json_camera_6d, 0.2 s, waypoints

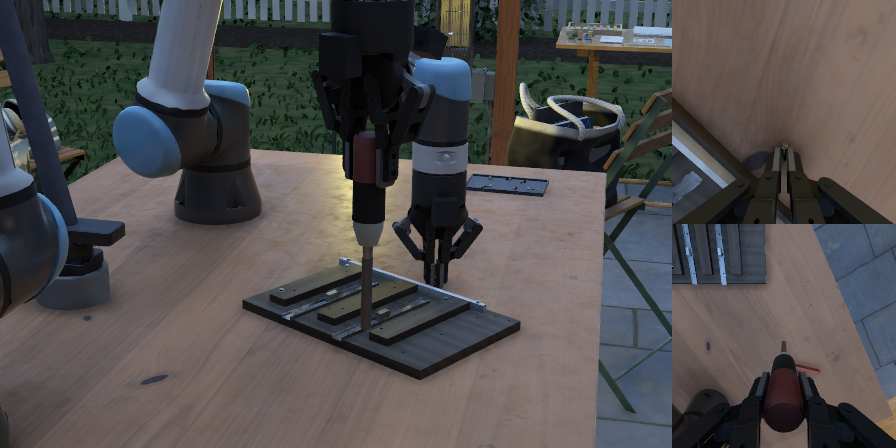R 32 -63 1015, -1 95 31, 72 22 -66, 31. L 142 65 1534, -1 95 32, 99 -3 11, 5. Camera 1324, 0 -95 -31
{"right": {"position": [0.032, -0.063, 1.015], "rotation": [0.691, -0.220, 0.689, 0.723, 0.220, -0.655], "gripper": 0.031}, "left": {"position": [0.142, 0.065, 1.534], "rotation": [-0.119, -0.315, 0.942, 0.993, -0.032, 0.115], "gripper": 0.005}}

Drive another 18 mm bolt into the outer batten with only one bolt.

{"right": {"position": [0.032, -0.064, 1.014], "rotation": [0.691, -0.219, 0.689, 0.723, 0.221, -0.655], "gripper": 0.010}, "left": {"position": [0.142, 0.065, 1.533], "rotation": [-0.119, -0.314, 0.942, 0.993, -0.032, 0.115], "gripper": 0.008}}
